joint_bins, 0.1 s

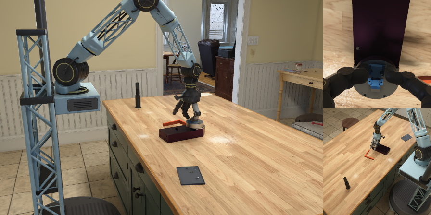R joints 29 43 29 111 -36 34 -74, 671 -70 852, 1 -1 -100, -14 99 -1, 27, tips 0 -26 158, 30 124 158, 0 24 160, -30 118 163. Torso joints 506. Camera -14 -1526 1362, 32 91 -26, 94 -33 0

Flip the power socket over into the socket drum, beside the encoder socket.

129 126 130 128 129 130 127 45 128 128 128 128 128 128 128 128 128 128 129 127 128
